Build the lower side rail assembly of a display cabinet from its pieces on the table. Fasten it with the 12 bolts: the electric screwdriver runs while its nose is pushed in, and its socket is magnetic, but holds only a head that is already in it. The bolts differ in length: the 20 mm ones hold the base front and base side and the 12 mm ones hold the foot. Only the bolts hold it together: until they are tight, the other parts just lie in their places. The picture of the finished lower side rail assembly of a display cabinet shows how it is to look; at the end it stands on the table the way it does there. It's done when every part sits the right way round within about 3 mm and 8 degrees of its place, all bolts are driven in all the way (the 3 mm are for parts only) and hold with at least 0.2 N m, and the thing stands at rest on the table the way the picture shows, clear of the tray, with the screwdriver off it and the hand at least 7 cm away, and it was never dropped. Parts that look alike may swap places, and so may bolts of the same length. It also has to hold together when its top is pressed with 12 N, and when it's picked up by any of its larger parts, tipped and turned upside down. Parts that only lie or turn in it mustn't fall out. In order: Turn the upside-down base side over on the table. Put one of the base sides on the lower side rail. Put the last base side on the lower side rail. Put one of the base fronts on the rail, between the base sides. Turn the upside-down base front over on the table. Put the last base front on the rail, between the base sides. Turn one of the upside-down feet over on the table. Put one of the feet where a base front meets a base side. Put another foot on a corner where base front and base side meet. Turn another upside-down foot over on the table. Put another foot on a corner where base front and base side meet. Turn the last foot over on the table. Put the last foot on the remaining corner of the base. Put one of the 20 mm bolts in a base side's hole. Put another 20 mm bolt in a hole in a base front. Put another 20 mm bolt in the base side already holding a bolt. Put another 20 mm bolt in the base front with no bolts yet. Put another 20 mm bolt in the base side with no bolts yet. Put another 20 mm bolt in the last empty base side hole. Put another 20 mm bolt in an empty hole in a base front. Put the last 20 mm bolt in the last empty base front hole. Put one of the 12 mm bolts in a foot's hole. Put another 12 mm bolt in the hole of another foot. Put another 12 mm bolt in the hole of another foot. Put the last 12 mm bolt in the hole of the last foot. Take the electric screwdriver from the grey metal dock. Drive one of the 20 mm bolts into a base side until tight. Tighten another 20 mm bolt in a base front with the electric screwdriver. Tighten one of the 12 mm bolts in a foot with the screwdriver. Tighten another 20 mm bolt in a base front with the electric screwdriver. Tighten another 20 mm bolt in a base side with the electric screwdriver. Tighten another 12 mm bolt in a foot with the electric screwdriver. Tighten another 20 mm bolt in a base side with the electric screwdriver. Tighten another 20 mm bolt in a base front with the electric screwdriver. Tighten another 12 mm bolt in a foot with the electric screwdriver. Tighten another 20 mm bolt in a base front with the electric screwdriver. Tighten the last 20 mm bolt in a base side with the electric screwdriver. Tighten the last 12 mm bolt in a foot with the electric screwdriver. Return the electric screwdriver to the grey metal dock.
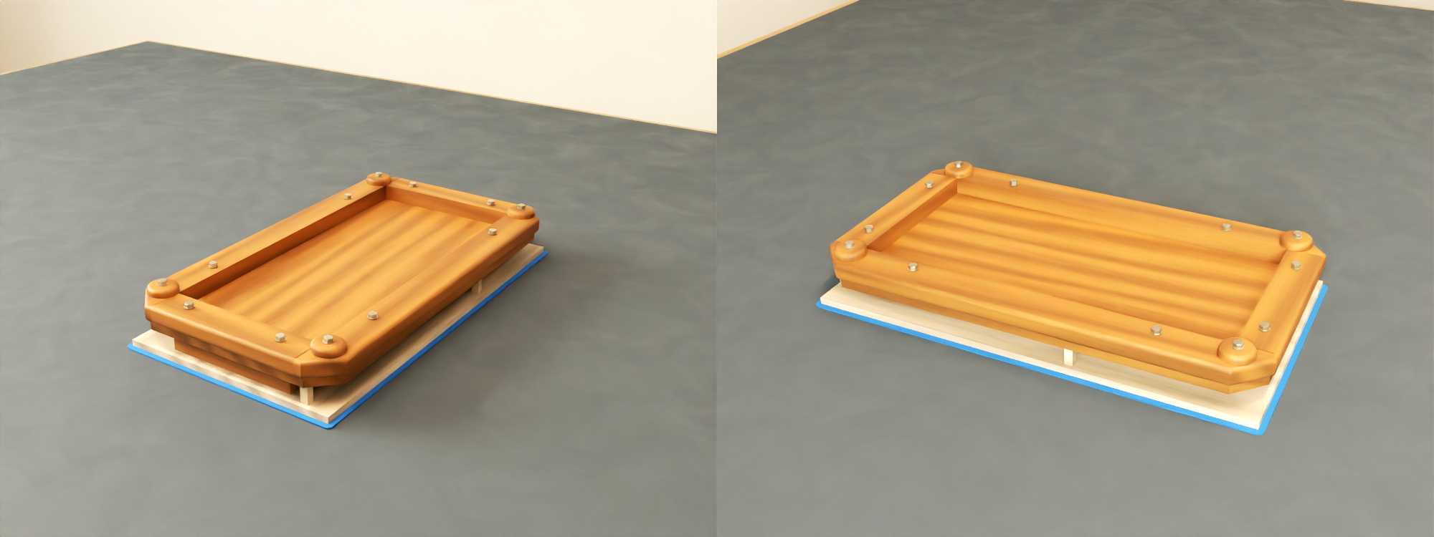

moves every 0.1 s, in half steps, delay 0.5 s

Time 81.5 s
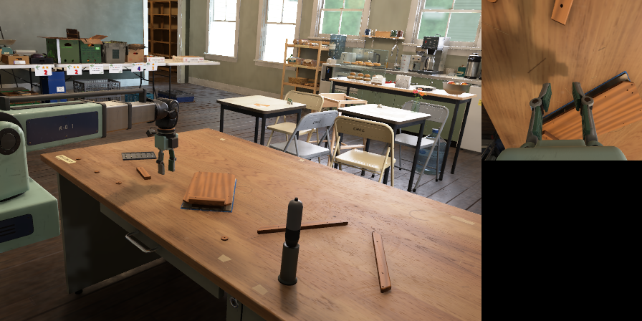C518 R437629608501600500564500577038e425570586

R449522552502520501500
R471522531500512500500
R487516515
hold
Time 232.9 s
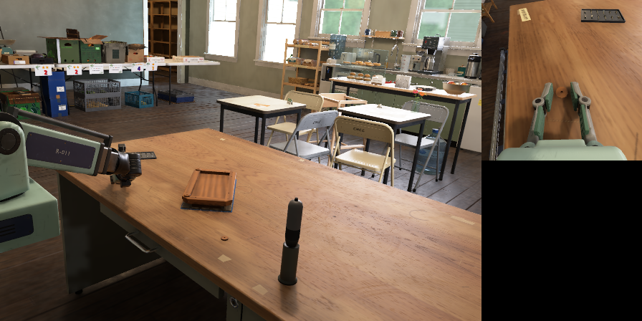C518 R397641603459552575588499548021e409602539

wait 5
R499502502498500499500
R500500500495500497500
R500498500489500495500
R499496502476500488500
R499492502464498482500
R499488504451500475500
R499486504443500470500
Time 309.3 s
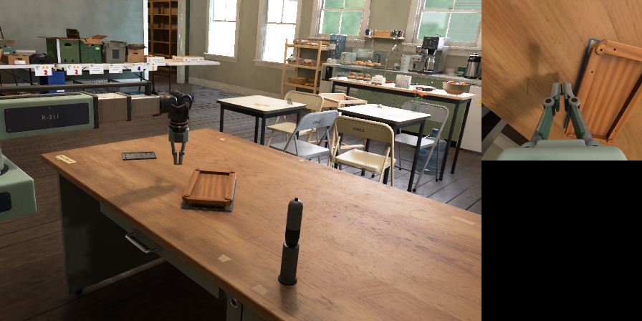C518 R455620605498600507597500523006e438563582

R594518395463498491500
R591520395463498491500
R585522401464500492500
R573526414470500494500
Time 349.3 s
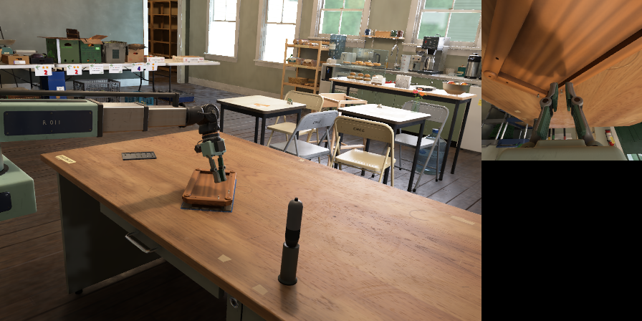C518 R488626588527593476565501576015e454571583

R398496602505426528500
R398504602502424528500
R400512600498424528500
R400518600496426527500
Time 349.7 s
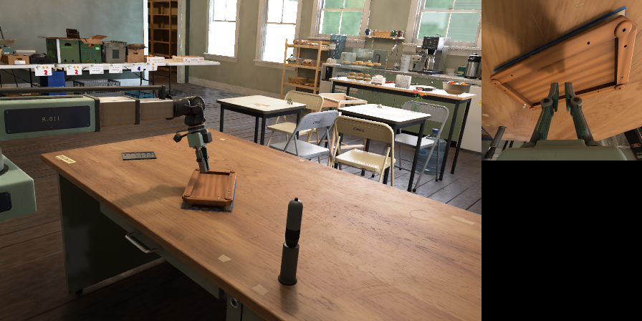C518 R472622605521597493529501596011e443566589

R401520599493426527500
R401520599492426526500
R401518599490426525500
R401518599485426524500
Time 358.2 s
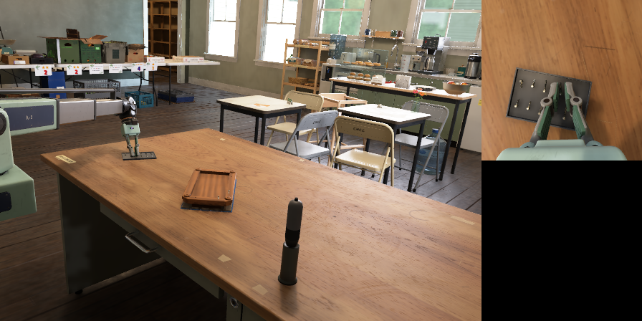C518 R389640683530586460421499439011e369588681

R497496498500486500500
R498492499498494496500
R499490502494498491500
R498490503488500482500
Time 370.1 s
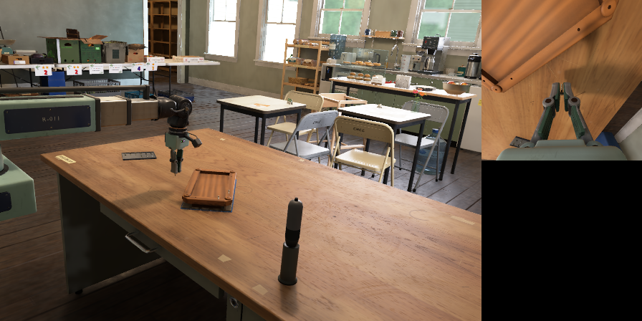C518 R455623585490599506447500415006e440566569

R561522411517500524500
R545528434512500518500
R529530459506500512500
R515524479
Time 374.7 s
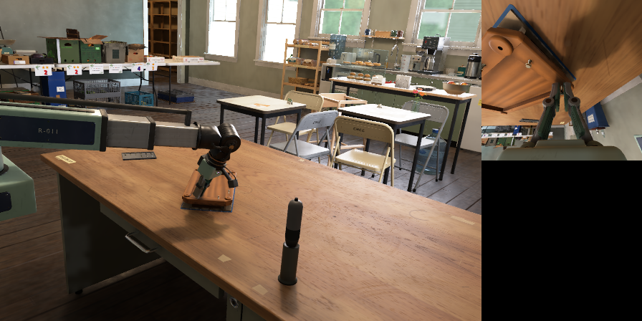C518 R475631557463590523447500415015e474577535

hold
hold
hold
hold
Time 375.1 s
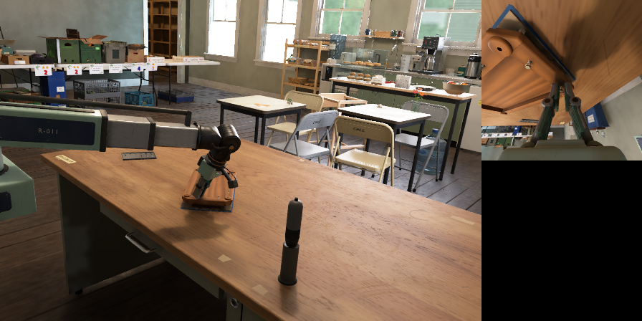C518 R475631557463590523447500415008e474577535

hold
hold
hold
hold
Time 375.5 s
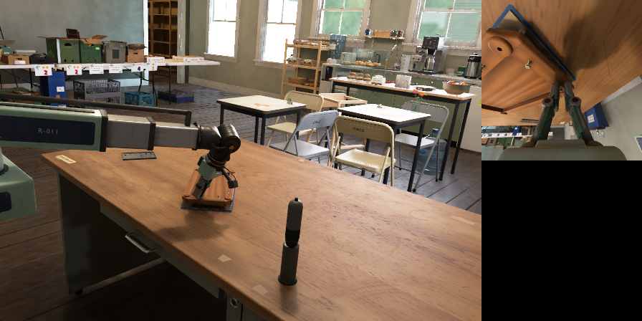C518 R475631557463590523447500415008e474577535

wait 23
R500500500500500500505
R500498500
R500494500
R499486502
R498478503
R489476519498502496500
R474478540496506492500
R457480568492510487500
R444478590489512485503
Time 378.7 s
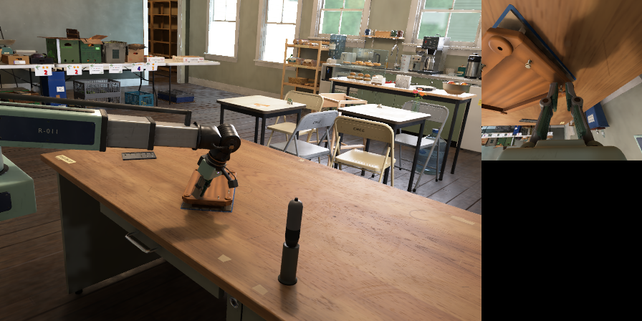C518 R475631557463590523447500415013e474577535

R435474606487514481503
R434474615485516480503
R431480618485516480494
R430488620485516480500
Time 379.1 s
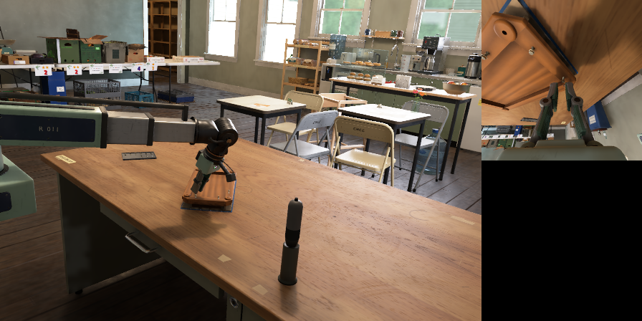C518 R472627562466592522444500417013e469573540

R429500621484516481500
R430510620482516480500
R430516620482516480500
R430518620482516480500
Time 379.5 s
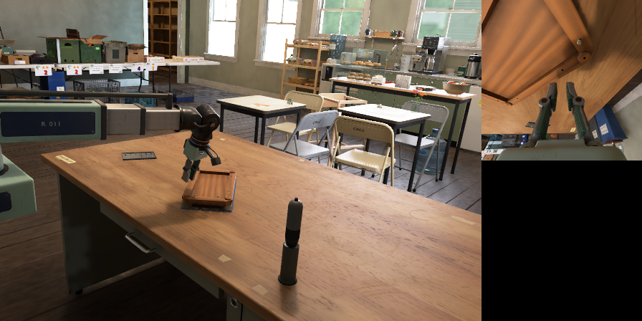C518 R460623582480597516437499422016e454567557

R427518620483516483500
R429516621483516483500
R426516622483516483500
R426514622480516483500
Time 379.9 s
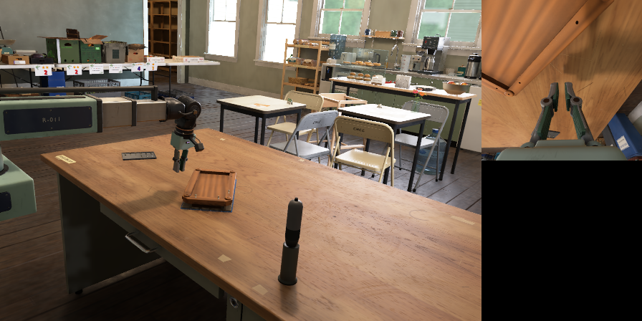C518 R450624599490599509431499428011e439566577

R425514621480516483500
R427514617480516483500
R428514616479516485500
R430514617479516485500
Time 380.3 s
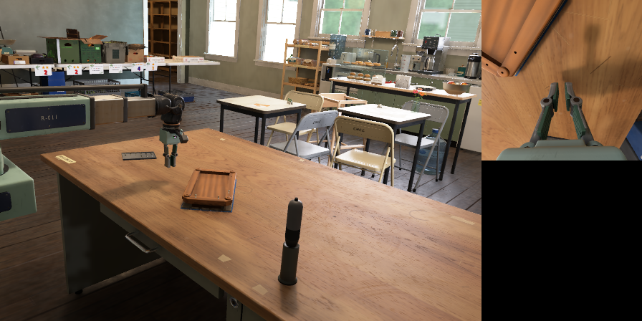C518 R438626618500600499425500434011e425568599

R431514618478516487500
R430514620478516487500
R427512620479516488500
R426512622479516488500
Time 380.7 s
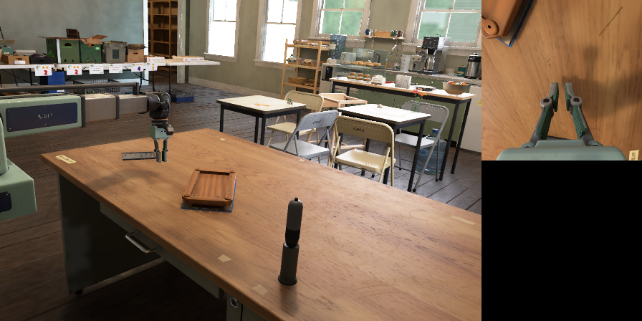C518 R426628637509599487419500441011e412571623

R425512621479516488500
R427514620476516488500
R430520612478516489500
R437528603480514491500
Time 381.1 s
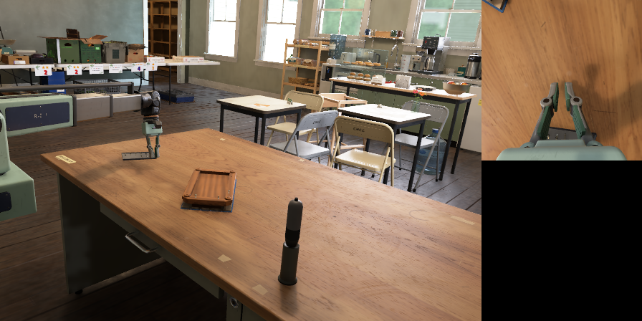C518 R415631656515595474414499449011e400575648

R452530579486510492500
R467530550491506496500
R482520526494504498500
R492512511
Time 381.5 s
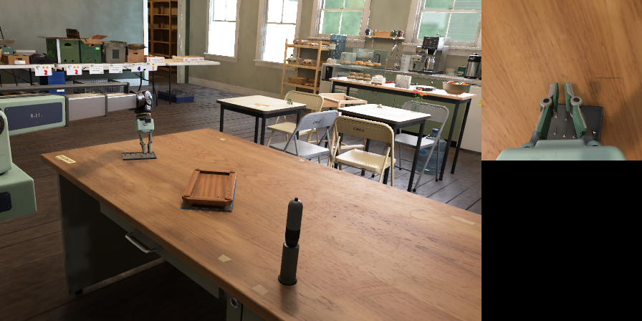C518 R403633675518590461410499457011e389579674

hold
hold
hold
hold
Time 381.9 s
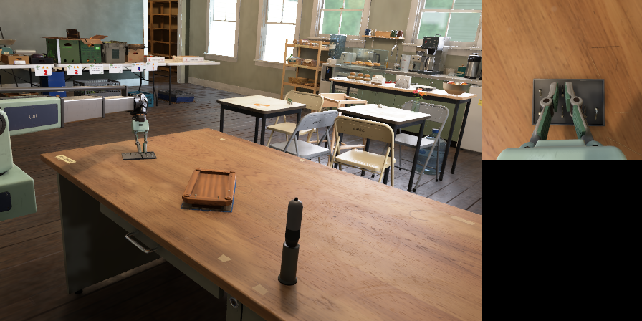C518 R396637686519587454408500461011e382585688

hold
hold
hold
hold
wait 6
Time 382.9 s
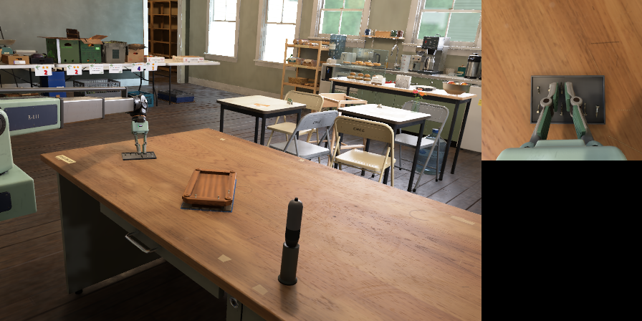C518 R396638686519586453408499462011e382586689

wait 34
R501504498
R501508498
R501512498
R501512498
R498510499
R498506499500496500500
R496504499500490500500
R495502497500480500500
R492500494500470500500
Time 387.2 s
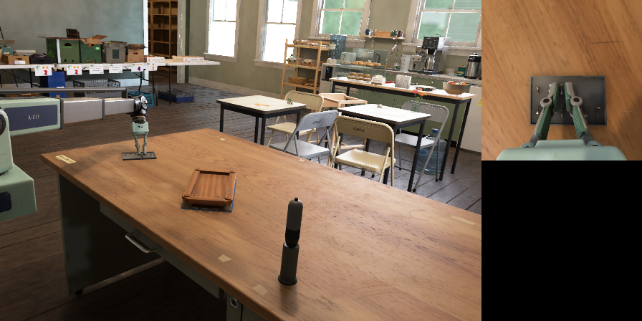C518 R396639686519586453408499462011e383587689

R492500494500460500500
R492500494500456500500
R492500494500452500500
R492500494500452500500
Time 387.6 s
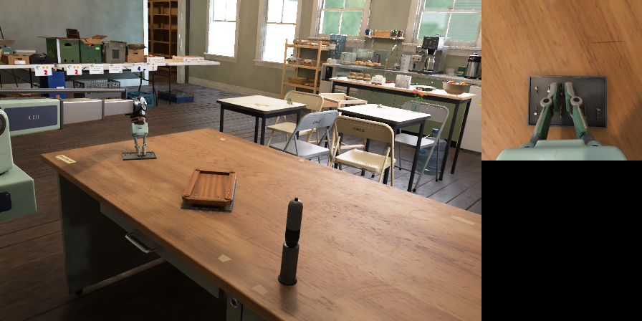C518 R396640686521586454409499457011e381588688

R493500493500452500500
R496500492500452500500
R494500491500452500500
R494500491502454501500
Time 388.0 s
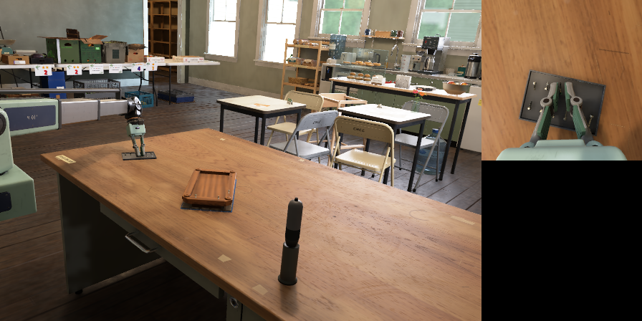C518 R395640685531586460421499438011e375588684

R495500494500458500500
R496498495500468500500
R498498496501480498500
R500496497501490498500
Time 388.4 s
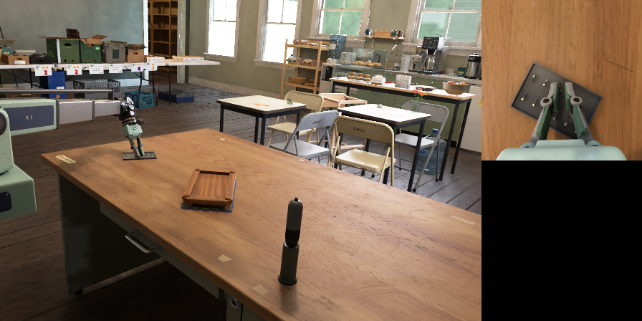C518 R394640683540586469441499420011e369588677

R501492498499496494500
R499490502495498489500
R498490503491500479500
R496494502485500470500
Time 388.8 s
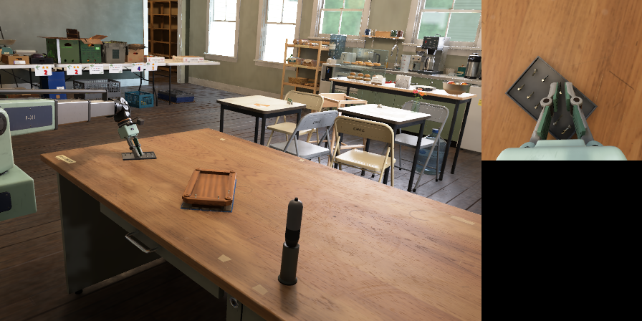C518 R393640682545586478458499409011e366588671

R495496504481500462500
R494498505478500458500
R494500505480500456500
R494500505480500459500
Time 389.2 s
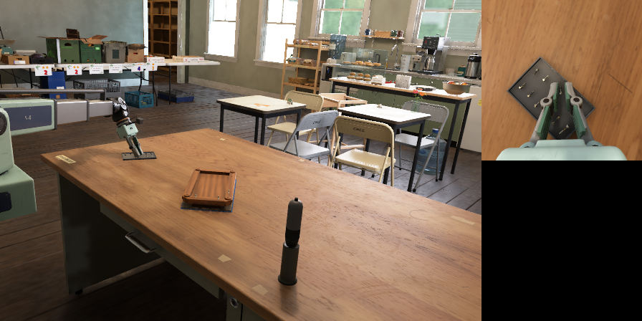C518 R393639682550584477459500409011e363588672

R495498504485500465500
R498498503488500475500
R497500500493500485500
R500500500496500492500
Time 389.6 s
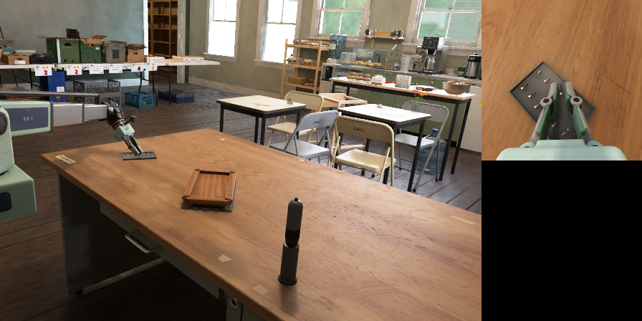C518 R393638683566568469459499409011e354596677

R500500500
hold
hold
hold
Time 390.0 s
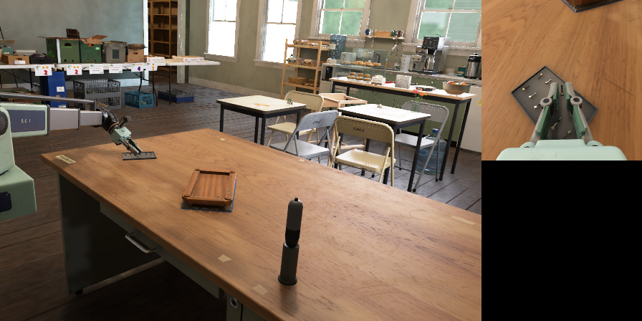C518 R392638683576554465459499409011e349603680

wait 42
R500500500500498500500
R501502498500496500500
R500508497500492500500
R501512496500490500500
R500514497
R501512498
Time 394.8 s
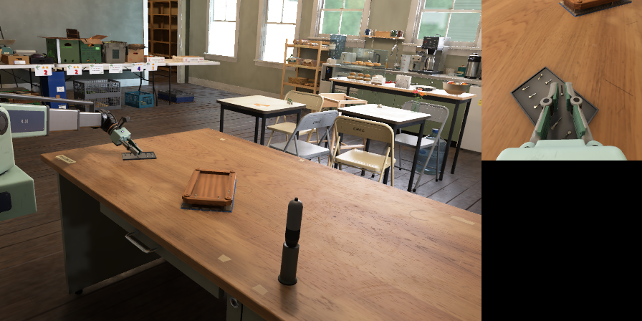C518 R392638683577553465459499409011e348603680

hold
R500504500500498500489
hold
hold
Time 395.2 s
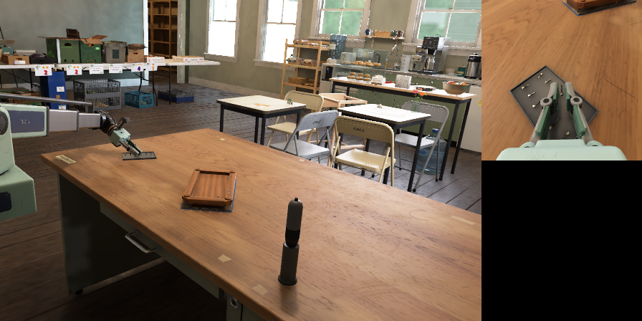C518 R392640683579553468463499407011e348604678

hold
hold
hold
hold
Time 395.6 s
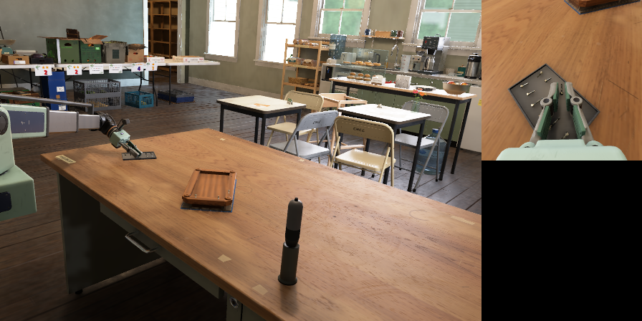C518 R392641683579553469464499407010e347605677

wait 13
R500498500
R500494500
R501488498
R502480497502500501500
R512476484503500507500
R525476464505500513500
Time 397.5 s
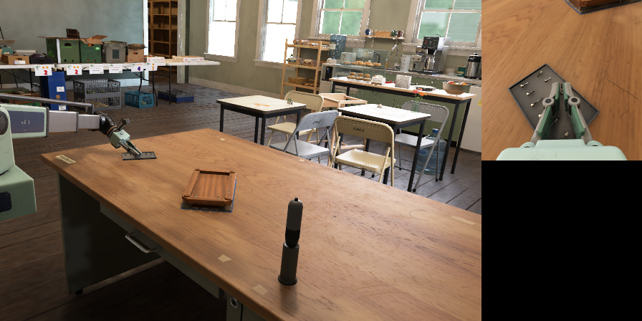C518 R392641683579553469464499407006e347605677

R544474438509500521500
R557472416514500529500
R569470399515500535500
R575472391515500538500
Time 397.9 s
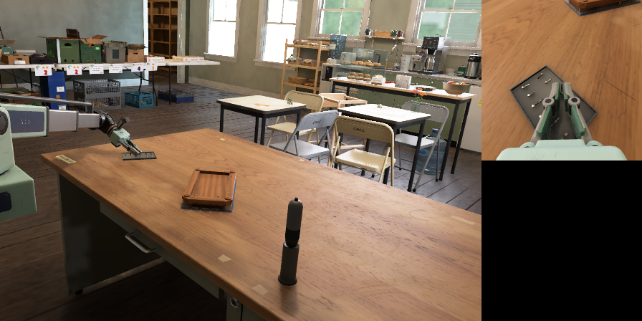C518 R392638682579554469464499407006e348603676

R577472391516500540500
R577474388516500540500
R575476387516500540500
R574480385517500539500
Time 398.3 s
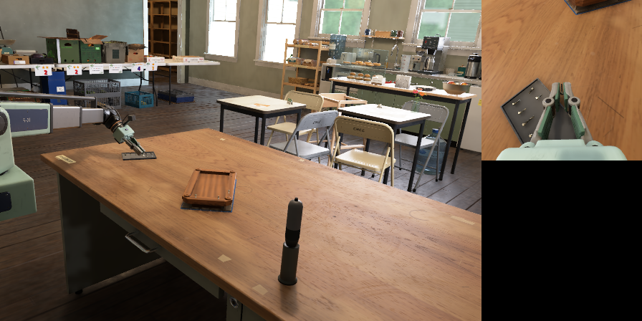C518 R402633669568568473465499407006e359592663

R574484385517500539500
R575486384517500539500
R576488385516500540500
R576488385516500540500
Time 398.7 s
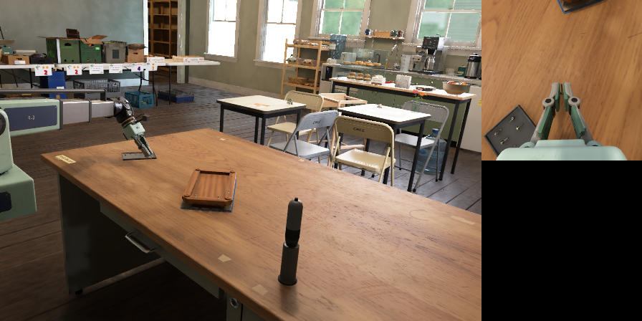C518 R413630653554582479465499406006e378580642

R577486388516500540500
R577486388516500540500
R577486388516500540500
R579488385516500540500
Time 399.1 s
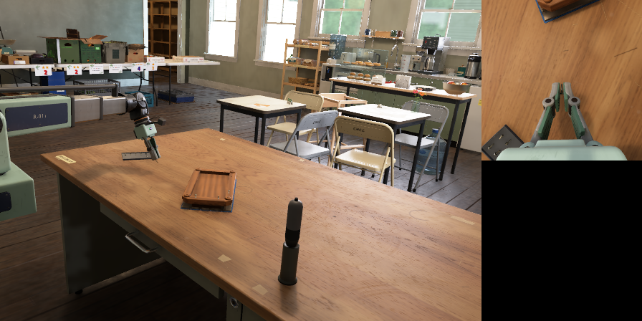C518 R425627634534593487465500406006e397573620

R579490385516502540500
R579492385516502540500
R578492386516500540500
R576492385516500540500
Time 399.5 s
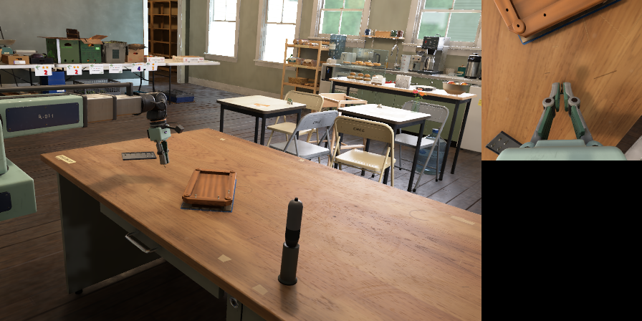C518 R439625614509599496465500406006e418568599

R575496387517500539500
R575502387517500539500
R569510399515500535500
R558520414512500531500
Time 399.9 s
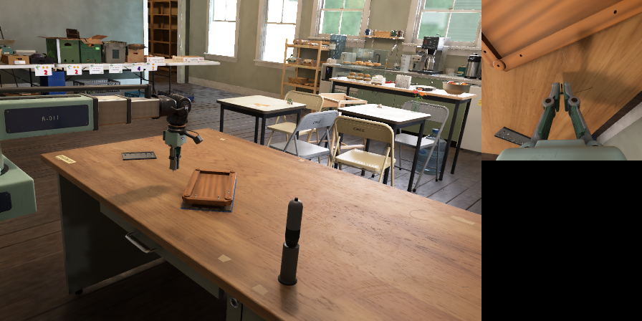C518 R452624596487599505465500406006e440567579

R541526438507500522500
R524528463504500512500
R512520484501500506500
R503512495
